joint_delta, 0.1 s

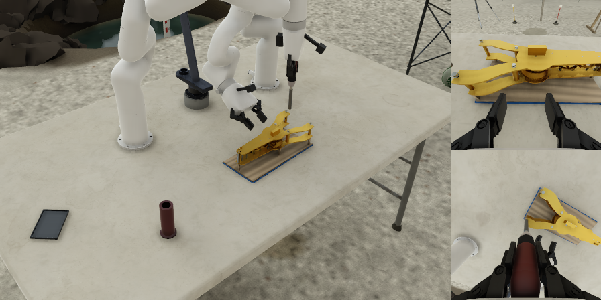R joints 36 15 24 95 -8 68 32, 366 138 262, 5 4 -100, 50 -87 -1, 30. L joints 38 15 39 148 -93 69 157, 320 19 73, 88 5 -46, 6 -100 0, 60. Camera 1324 -1012 1020, -60 53 -60, 65 76 2

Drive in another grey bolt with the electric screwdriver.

R499498500503501499500470
